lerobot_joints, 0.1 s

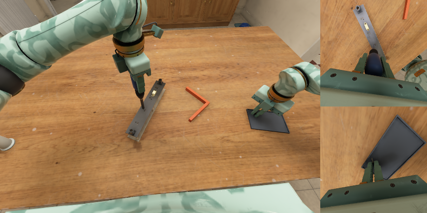R joints 86 78 -100 104 -122 79 62, 423 -440 16, 0 0 -100, -82 -57 0, 6. L joints 91 17 -71 102 134 -136 67, 463 38 199, 0 -1 -100, -91 -41 0, 37. Torso joints 255. Base. Camera 172 -6 515, 54 -5 -84, -8 -100 0
{"right_j1.pos": 86.5, "right_j2.pos": 77.9, "right_j3.pos": -100.4, "right_j4.pos": 104.3, "right_j5.pos": -122.2, "right_j6.pos": 79.0, "right_j7.pos": 61.9, "right_grip.pos": 5, "left_j1.pos": 90.8, "left_j2.pos": 17.3, "left_j3.pos": -71.2, "left_j4.pos": 101.5, "left_j5.pos": 134.1, "left_j6.pos": -136.1, "left_j7.pos": 66.9, "left_grip.pos": 33, "t1.pos": 254.6, "forward.pos": 0.0, "left.pos": 0.0, "turn_left.pos": 0.0}

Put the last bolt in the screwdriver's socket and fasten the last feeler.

{"right_j1.pos": 86.2, "right_j2.pos": 79.4, "right_j3.pos": -100.4, "right_j4.pos": 106.7, "right_j5.pos": -122.9, "right_j6.pos": 79.0, "right_j7.pos": 62.8, "right_grip.pos": 0, "left_j1.pos": 91.0, "left_j2.pos": 17.3, "left_j3.pos": -71.3, "left_j4.pos": 101.6, "left_j5.pos": 134.3, "left_j6.pos": -136.1, "left_j7.pos": 66.9, "left_grip.pos": 24, "t1.pos": 254.6, "forward.pos": 0.2, "left.pos": -0.2, "turn_left.pos": 0.0}
